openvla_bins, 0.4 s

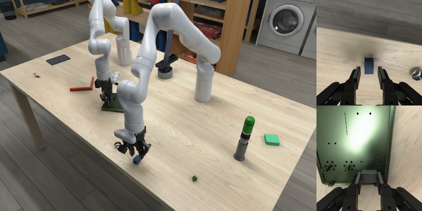R -275 -31 1336, 0 80 60, -17 59 -79, 30. L -91 199 1020, 0 80 60, -86 -31 41, 37. Camera 831, 0 -80 -61

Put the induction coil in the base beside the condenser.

128 128 128 128 128 128 0 128 138 135 128 128 128 110
